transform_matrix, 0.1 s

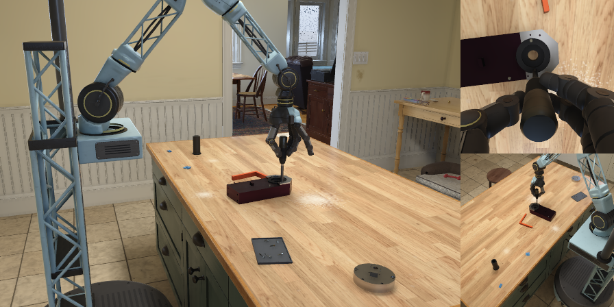R 705 -112 938, 4 3 -100, 100 -4 4, 17, tips 0 -22 175, 30 11 177, 0 18 178, -30 95 176. Camera -14 -1526 1362, 32 91 -26, 94 -33 0
matrix: 0.043 0.998 0.037 0.705 0.999 -0.044 0.028 -0.112 0.030 0.036 -0.999 0.938; gripper: 0.017; thumb: 0.000 -0.022 0.175; index: 0.030 0.011 0.177; middle: 0.000 0.018 0.178; ring: -0.030 0.095 0.176

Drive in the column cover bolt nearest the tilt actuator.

matrix: 0.047 0.998 0.035 0.705 0.998 -0.048 0.026 -0.111 0.028 0.034 -0.999 0.935; gripper: 0.002; thumb: 0.000 -0.003 0.168; index: 0.030 0.000 0.173; middle: 0.000 -0.001 0.170
